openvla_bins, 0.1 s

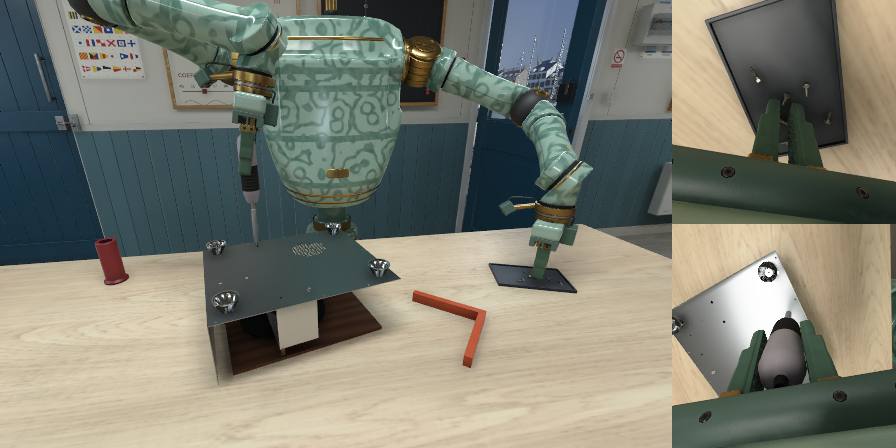R -162 -105 567, -18 93 31, -16 -34 92, 31. L 440 102 681, 1 94 35, 65 -27 71, 9. Base. Camera 364, -1 -94 -35

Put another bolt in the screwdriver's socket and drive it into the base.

128 128 128 128 128 128 49 128 128 128 128 128 128 22 128 128 128
